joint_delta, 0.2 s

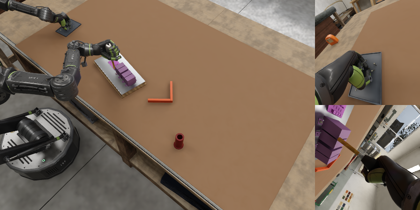R joints 104 66 -116 117 7 -93 13, 512 -474 964, 14 -99 -9, 98 15 -9, 0, tips 36 64 103, 19 35 72, 5 34 72, -9 30 68, -20 29 66. L joints 85 29 -103 87 43 -71 110, 614 138 759, 15 -15 -98, -83 -56 -4, 0, tips 17 -36 106, 18 -58 108, 7 -43 74, -10 -40 66, -21 -39 60. Torso joints 293. Base. Camera -36 -1171 1863, 42 35 -84, 64 -77 0

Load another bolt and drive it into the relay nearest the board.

R501500502500504501500500t498510493i501508483m500507481r500510481l499510482 L495498499500495501504501t500501501i500499500m500500500r500500500l500500500 B500500500
